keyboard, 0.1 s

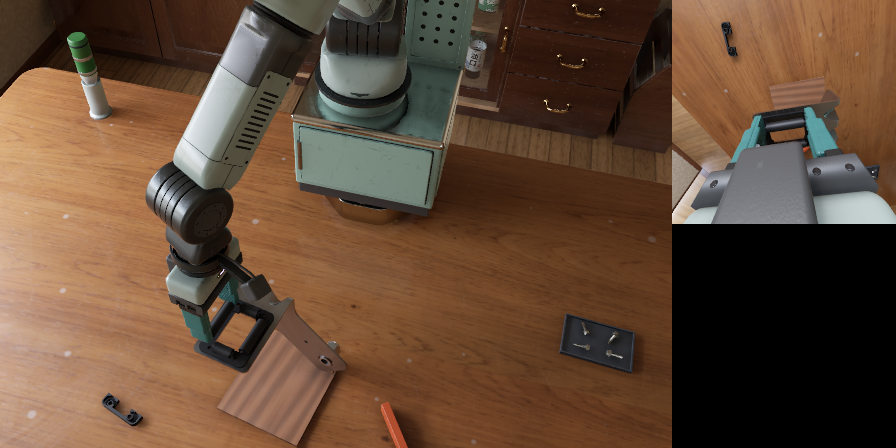R -158 794 509, 0 100 -1, 43 1 90, 57. Camera 1002, 1 77 64, 100 -1 0

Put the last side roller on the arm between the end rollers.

> f1 x7
